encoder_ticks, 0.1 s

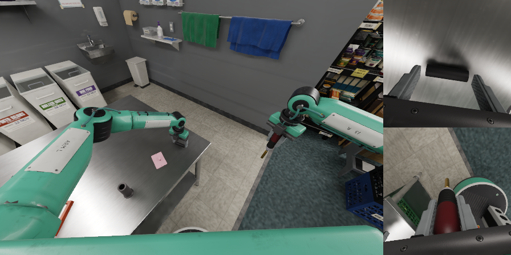R joints 67 71 -63 120 -94 97 107, 477 -369 268, -1 1 -100, -87 -50 0, 30. L joints 80 12 -114 66 92 -62 -154, 667 55 27, 0 0 -100, -48 -88 0, 81. Torso joints 682. Base. Camera 137 -5 714, 70 -2 -72, -3 -100 0
2805,2859,1328,3415,979,3153,3264,30,2961,2185,755,2794,3092,1338,299,81,682,0,0,2048

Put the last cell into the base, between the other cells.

2805,2858,1329,3415,980,3154,3265,10,2961,2185,755,2792,3093,1337,298,55,682,0,0,2048
